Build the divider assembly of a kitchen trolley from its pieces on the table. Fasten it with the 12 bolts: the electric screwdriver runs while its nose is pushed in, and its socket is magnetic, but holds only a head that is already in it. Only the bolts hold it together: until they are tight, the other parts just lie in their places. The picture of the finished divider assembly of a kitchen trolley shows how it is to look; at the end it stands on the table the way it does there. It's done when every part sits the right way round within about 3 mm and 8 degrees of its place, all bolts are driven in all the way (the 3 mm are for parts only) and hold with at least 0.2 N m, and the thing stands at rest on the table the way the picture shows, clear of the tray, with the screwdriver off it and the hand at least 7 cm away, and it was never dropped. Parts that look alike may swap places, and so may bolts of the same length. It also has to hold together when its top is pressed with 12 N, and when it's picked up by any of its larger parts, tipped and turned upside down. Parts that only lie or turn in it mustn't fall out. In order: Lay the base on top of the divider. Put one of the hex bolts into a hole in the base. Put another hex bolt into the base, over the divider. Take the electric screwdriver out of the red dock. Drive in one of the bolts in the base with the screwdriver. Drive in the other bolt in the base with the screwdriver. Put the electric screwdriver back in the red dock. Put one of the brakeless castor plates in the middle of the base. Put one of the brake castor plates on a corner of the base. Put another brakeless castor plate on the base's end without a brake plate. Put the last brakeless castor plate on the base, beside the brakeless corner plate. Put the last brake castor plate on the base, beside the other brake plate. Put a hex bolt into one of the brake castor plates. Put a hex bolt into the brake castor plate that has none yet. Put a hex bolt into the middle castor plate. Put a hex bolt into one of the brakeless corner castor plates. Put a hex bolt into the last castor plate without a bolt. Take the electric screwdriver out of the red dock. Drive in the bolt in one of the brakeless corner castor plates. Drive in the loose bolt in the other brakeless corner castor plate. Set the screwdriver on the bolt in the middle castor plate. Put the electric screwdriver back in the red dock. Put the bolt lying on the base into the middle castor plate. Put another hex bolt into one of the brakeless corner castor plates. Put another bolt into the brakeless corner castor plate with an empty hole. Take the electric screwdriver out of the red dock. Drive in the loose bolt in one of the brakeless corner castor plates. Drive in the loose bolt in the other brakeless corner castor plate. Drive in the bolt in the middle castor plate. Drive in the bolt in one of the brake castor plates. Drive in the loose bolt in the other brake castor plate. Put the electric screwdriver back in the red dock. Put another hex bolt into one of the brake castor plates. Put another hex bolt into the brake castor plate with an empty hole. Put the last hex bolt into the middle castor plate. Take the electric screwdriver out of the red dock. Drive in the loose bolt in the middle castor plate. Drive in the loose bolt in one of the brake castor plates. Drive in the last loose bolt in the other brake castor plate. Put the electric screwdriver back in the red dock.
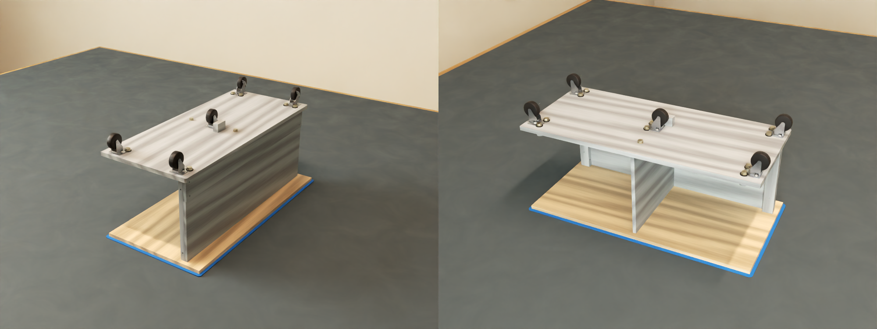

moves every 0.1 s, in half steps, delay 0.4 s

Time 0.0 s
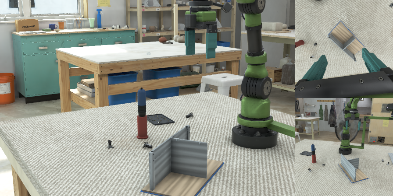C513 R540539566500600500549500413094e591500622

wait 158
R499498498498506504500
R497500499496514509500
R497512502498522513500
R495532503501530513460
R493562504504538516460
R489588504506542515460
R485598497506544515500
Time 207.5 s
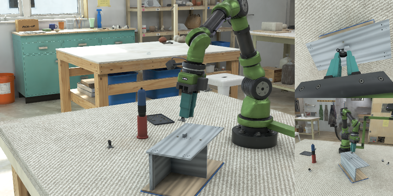C513 R531584555488599496551509586019e576504621

R498508501
hold
hold
hold
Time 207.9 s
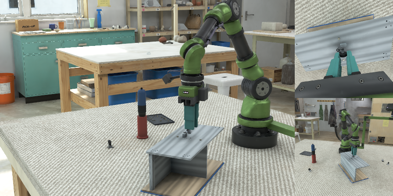C513 R533592554500600500545500590019e569507619

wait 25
R500502500
R500510500
R500514500
R500512500
R500510500
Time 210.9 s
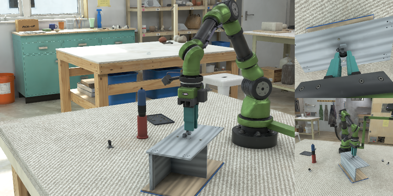C513 R533593555500600500544500590019e568508618

R500508500
hold
R502502499
R502502499
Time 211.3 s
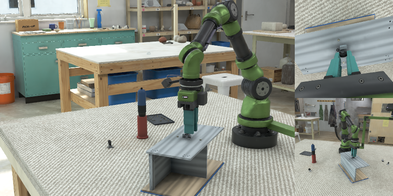C513 R533595555500600500545500590019e567508618

R503502501
hold
R501502502
hold
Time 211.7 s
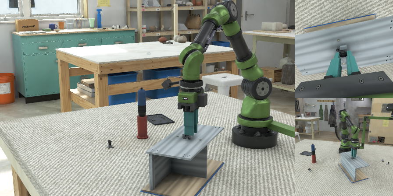C513 R533596554500600500544500590019e567509618

R499502503
R498502501
hold
R500502500
hold
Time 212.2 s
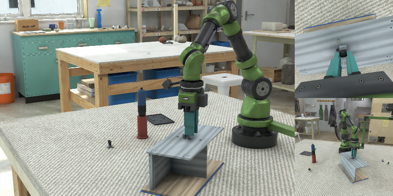C513 R533596555500600500544500590019e567509618

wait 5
R500502500500500500515
R500502500500500500509
hold
hold
hold
hold
R500498500
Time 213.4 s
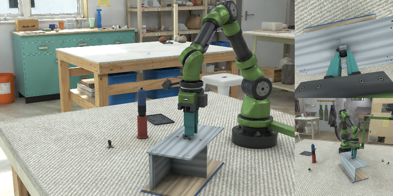C513 R533596555500600500544500590019e567509618

R500494500
R500488500
R500482500
R500478500
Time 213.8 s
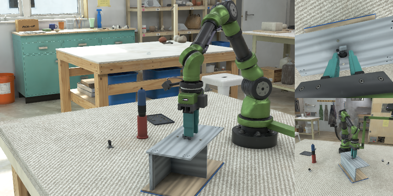C513 R533597555500600500544500590028e567509618

R500476500
R500476500
R500484500
R500496500
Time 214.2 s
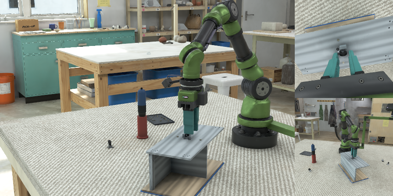C513 R533594555500600500544500590028e568508618

hold
hold
hold
hold
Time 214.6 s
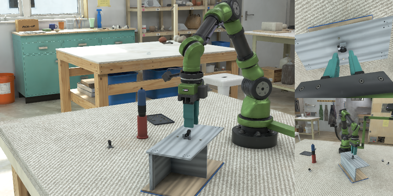C513 R533590555500600500544500590028e569507619

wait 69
R503494501
R511480503501504502500
R524464505501508502500
R541450507502514499500
R555442508502520499500
R569438504503526501500
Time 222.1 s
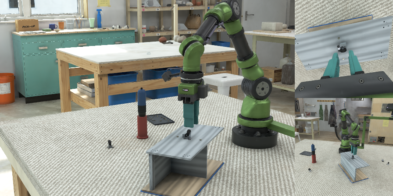C513 R533589555500600500544500590028e570507619

R580442498504534502500
R587458487505540504500
R588480477502544503500
R584504470500544504500
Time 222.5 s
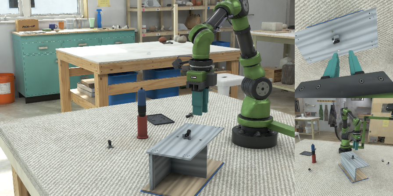C513 R542579556500600501554500584028e579503621

R578520467500542504500
R572530466499542503500
R571532464497542502500
R573532463497542502500
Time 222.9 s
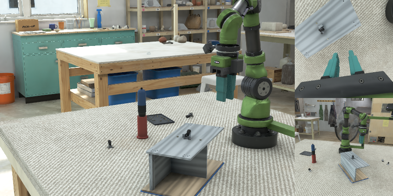C513 R560570553497600503576500565028e590501623

R575532466496542500500
R576538468495542499500
R575546466494540497500
R575554462493540495500
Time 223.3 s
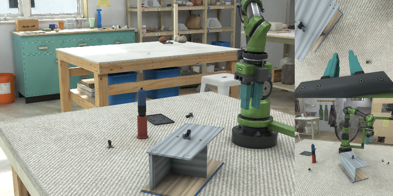C513 R577576546495600504593503538028e589501619

R571560459493538492500
R567566457495536491500
R563572457495532491500
R558578456494530490500
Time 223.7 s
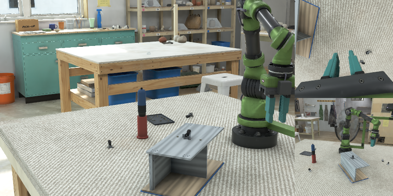C513 R594584538497600502600503507028e587504610

R551580457496528489500
R545576458496524489500
R540570461497518490500
R532560468498516492500e498542453
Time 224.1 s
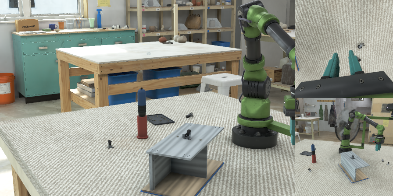C513 R609599529502600499598498480028e585510597

R522548474499512494500
R516534479497508495500
R511524487498506497500
hold
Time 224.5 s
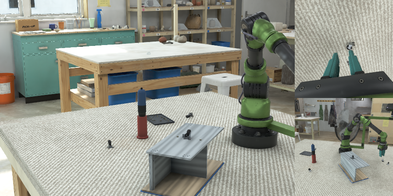C513 R620616520509600496593490463028e586519583

hold
hold
hold
hold
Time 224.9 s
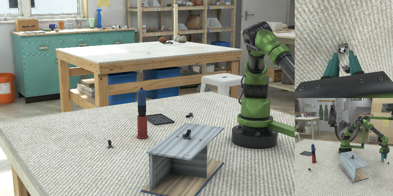C513 R624624515512599495589487457028e586525577

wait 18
R499506498499506498500
R497516499499512498500
R496520500500512500500
R497518499
R500516500
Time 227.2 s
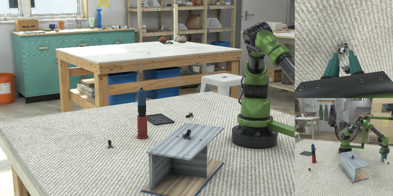C513 R624624515512599494589486457028e586525577

R500512500
R500508500
R500506500
hold
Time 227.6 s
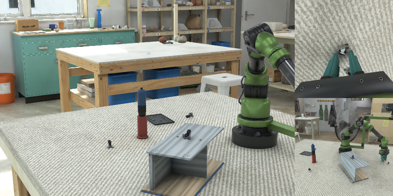C513 R623628515513599493586486451028e586526576

R500502500500500500486
hold
hold
hold
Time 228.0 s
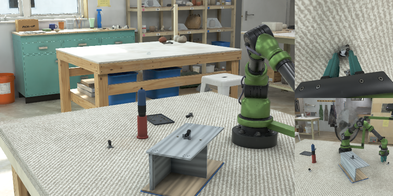C513 R623630515512599493586486451028e586527575

hold
hold
R500500500500500500494
hold
hold
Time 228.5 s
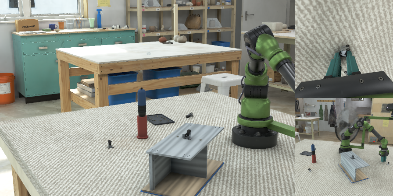C513 R623630515512599493586486451019e587527575

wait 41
R500498500
R500494500
R500488500
R500482500
R497474502
R488462507499500503500
R477444516499502505500
R466428522497504506500
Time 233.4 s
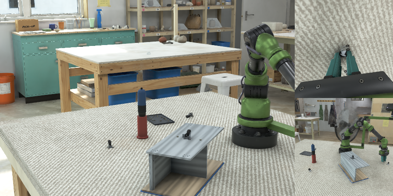C513 R623629515512599493586486451019e587527575

R458418524496504509500
R450414526496504514500
R445412529496506516500
R440414528495506519500
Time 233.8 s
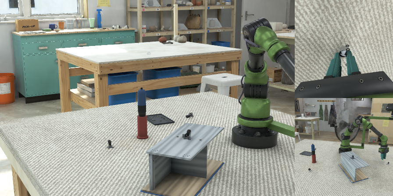C513 R620620517510599492586487450019e586521581

R435418528497508523500
R428422527497512527500
R419430528494514533500
R410438528493516536500
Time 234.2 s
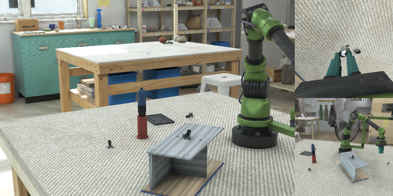C513 R610601523501599488585493447019e588510596

R404444525493518543500
R398448524491522549500
R393452522487524554500
R390452517485526559500
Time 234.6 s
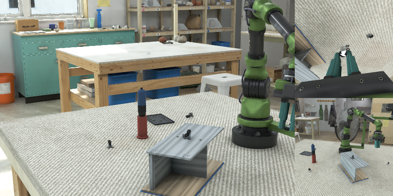C513 R594584529480597484580507441019e594503610

R393454510482528561500
R400456506475528561500
R411468502470526561500
R425486497468522557500
